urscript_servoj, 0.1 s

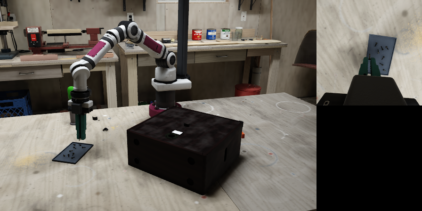R joints 53 53 69 -16 61 -43, 325 -424 81, 6 -7 -100, -45 -89 4, 6. Camera 1333 -389 553, -91 24 -34, 26 97 0
servoj([0.9200, 0.9226, 1.2114, -0.2788, 1.0632, -0.7501])
rq_move(236)

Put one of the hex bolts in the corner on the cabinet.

servoj([0.8369, 0.8113, 1.2883, -0.3251, 1.0460, -0.8095])
rq_move(254)
